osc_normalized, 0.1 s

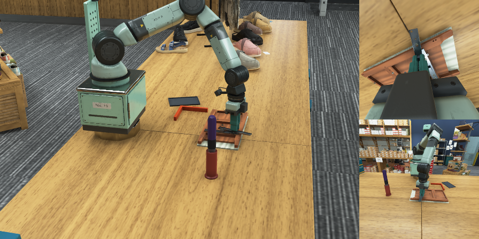R 501 34 52, 0 0 -100, -30 -95 0, 7. Camera 688 -1697 901, -21 88 -43, 97 23 -1

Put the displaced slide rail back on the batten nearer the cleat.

[0.000, 0.000, 0.016, 0.000, 0.000, 0.000, 1.00]
